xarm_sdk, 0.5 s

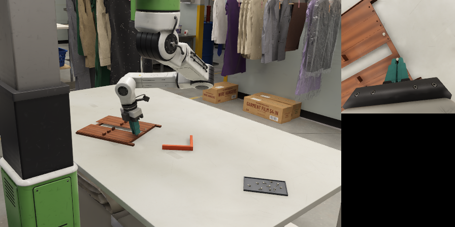R 479 342 34, 26 3 -97, 12 -99 1, 6. Base. Camera -409 -952 644, 61 72 -32, 77 -64 3
arm.set_servo_cartesian([479.3, 341.9, 34.1, 179.6, -15.2, 7.0])
arm.set_gripper_position(55)
base.move(0.0, 0.0, 0.0)

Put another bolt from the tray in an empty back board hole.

arm.set_servo_cartesian([479.6, 341.4, 30.8, 179.6, -15.2, 7.0])
arm.set_gripper_position(1)
base.move(0.2, 0.0, 0.0)
